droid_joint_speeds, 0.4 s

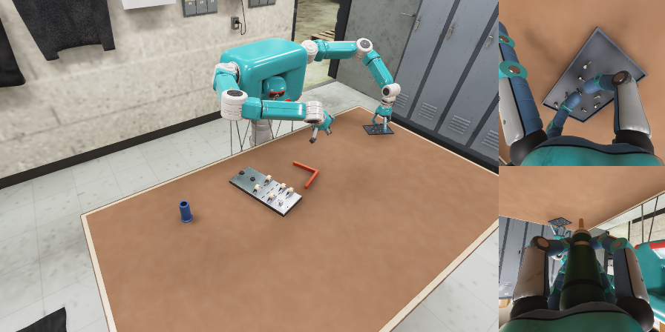R joints 86 51 -78 90 -41 55 63, 464 -45 244, -20 74 -65, -86 19 48, 27, tips 0 -22 122, 22 0 122, 0 19 123, -19 0 122. L joints 63 79 -88 82 -82 60 62, 454 516 24, 0 0 -100, 67 74 0, 10, tips 0 12 111, 97 0 108, 0 -11 111, -96 0 109. Torso joints 416. Base. Camera 1071 -954 895, -60 48 -65, 63 78 0

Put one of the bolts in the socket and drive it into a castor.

[0.00, 0.00, 0.00, 0.00, 0.00, 0.00, 0.00, 0.90, 0.000, 0.000, 0.000, 0.000, 0.000, 0.000, 0.000, 0.000, 0.000, 0.000, 0.000, 0.000, -0.07, -0.09, 0.00, -0.12, 0.00, -0.05, -0.21, 0.92, 0.000, 0.000, 0.000, 0.000, 0.000, 0.000, 0.000, 0.000, 0.000, 0.000, 0.000, 0.000, 0.000, 0.000, 0.000, 0.000]
